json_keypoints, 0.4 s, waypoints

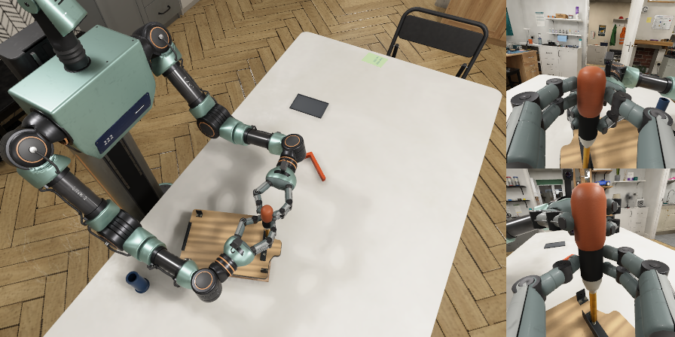R 618 -22 204, 19 98 -2, 98 -19 0, 22, tips 0 -19 144, 12 20 146, -12 20 146. L 620 -9 252, 15 -99 1, -99 -15 2, 27, tips 0 23 144, 12 -22 146, -12 -22 146. Base. Camera 832 -365 1088, -32 46 -83, 86 51 -5
{"right": {"points": [595.4, -139.9, 205.7, 597.5, -18.1, 203.9, 639.1, -26.2, 203.8], "thumb": [0.0, -19.2, 144.3], "index": [11.5, 20.4, 146.1], "middle": [-11.5, 20.1, 146.2]}, "left": {"points": [601.7, 110.0, 250.6, 596.6, -12.2, 252.3, 643.4, -5.0, 251.3], "thumb": [0.0, 22.8, 144.4], "index": [11.5, -21.7, 146.3], "middle": [-11.5, -21.8, 146.0]}, "base": [0.0, 0.0, 0.000]}

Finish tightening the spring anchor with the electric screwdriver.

{"right": {"points": [596.3, -142.3, 206.4, 605.5, -21.9, 204.0, 632.4, -27.1, 203.8], "thumb": [0.0, 11.4, 128.0], "index": [11.5, -6.2, 134.7], "middle": [-11.5, -6.6, 134.5]}, "left": {"points": [602.9, 110.0, 251.4, 605.1, -11.1, 252.2, 637.3, -6.2, 251.4], "thumb": [0.0, -8.3, 129.4], "index": [11.5, 5.2, 135.2], "middle": [-11.5, 4.2, 135.2]}}
